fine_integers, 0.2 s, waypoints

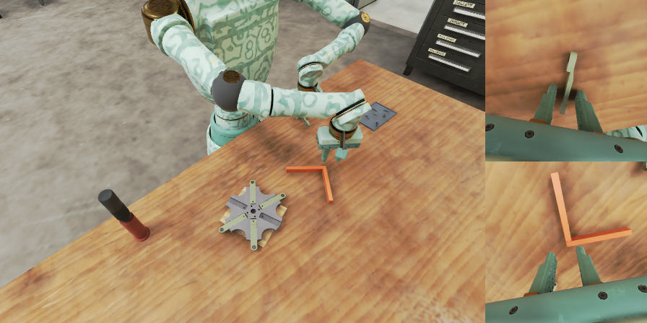R 574 -37 91, -5 4 -100, -64 -77 0, 31. L 331 112 16, -1 0 -100, -46 -89 1, 29. Base. Camera 806 -522 712, -51 34 -79, 63 77 -7
57377,-3664,9070,-29354,10567,952,3109,33147,11206,1575,30492,-7410,-132,2898,0,0,0

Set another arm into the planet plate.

57378,-3666,9066,-29372,10554,942,3109,33154,11211,1579,30493,-7399,-122,0,0,0,0
